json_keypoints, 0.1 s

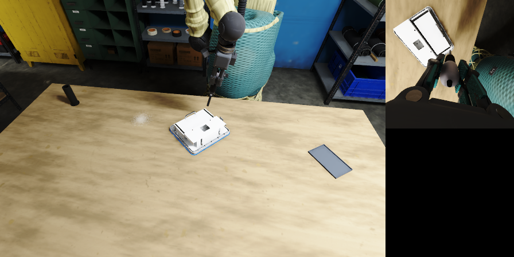R 520 91 255, -11 -21 -97, -94 -29 17, 33. Base. Camera 1216 382 750, -59 -34 -73, -50 87 -1
{"arm": {"points": [533.8, 116.1, 372.0, 545.0, 98.5, 251.0, 495.5, 83.3, 260.0]}, "base": [0.0, 0.0, 0.000]}

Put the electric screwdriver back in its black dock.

{"arm": {"points": [516.3, 102.6, 372.0, 522.5, 95.3, 252.0, 503.8, 88.4, 253.1]}}
